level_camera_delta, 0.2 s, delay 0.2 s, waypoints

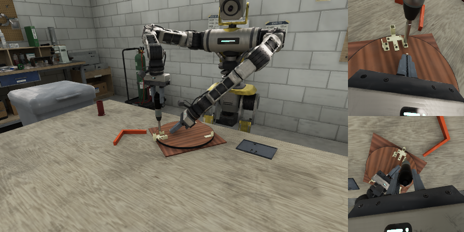R -85 283 914, -1 100 1, -88 -2 47, 31. L -24 447 924, -75 66 4, 6 0 100, 2. Base. Camera 481, -1 37 93, 100 4 0

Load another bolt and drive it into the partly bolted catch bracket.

R500504499497501499470 L499509501500500500498 B500500500
